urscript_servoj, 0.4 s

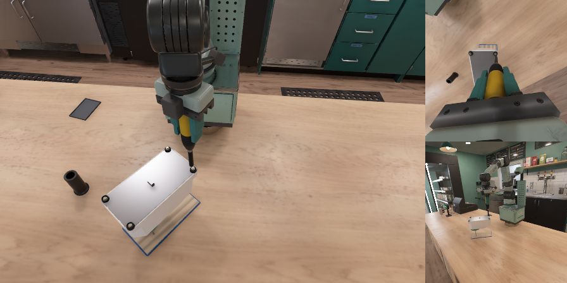R joints -8 10 -1 115 0 55 33, 385 20 359, 0 0 -100, 44 90 0, 32. Camera 726 97 756, -62 -5 -78, -8 100 1
servoj([-0.1458, 0.1704, -0.0192, 2.0015, 0.0026, 0.9646, 0.5783])
rq_move(168)

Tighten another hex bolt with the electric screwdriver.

servoj([-0.1510, 0.1669, -0.0162, 2.0302, 0.0023, 0.9392, 0.5863])
rq_move(255)
